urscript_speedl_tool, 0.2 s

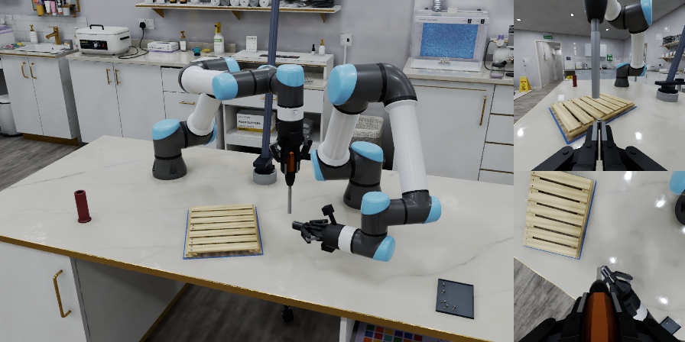R 91 605 1383, 1 100 -2, 95 0 31, 30. L 122 807 1367, -82 6 57, 57 0 82, 2. Camera 905, -1 41 91, 100 2 0

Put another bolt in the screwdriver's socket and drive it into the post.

speedl(in_tool([-0.034, 0.043, 0.022, 0.00, 0.00, 0.00]), a=5) # right
rq_move(191) # right
speedl(in_tool([0.000, 0.000, -0.001, 0.00, 0.00, 0.00]), a=5) # left
rq_move(255) # left
